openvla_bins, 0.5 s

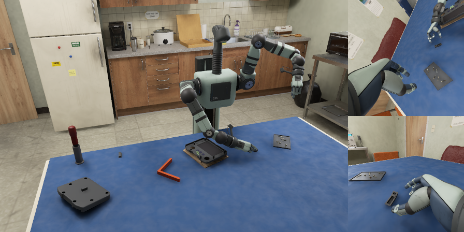R 434 180 1449, 59 32 74, 73 20 -66, 37, tips 12 5 105, 13 73 106, 5 37 62, -8 34 56. L 702 -121 1502, 3 89 45, 25 -44 86, 13, tips 13 -21 104, 13 -58 105, 6 -37 62, -8 -34 55. Base. Camera 1615, -3 -90 -44

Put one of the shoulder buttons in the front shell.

131 128 131 128 128 128 117 128 128 128 128 128 128 128 128 128 128 128 128 128 128 128 128 128 128 43 128 128 128 128 128 128 128 128 128 128 128 128 128 128 128
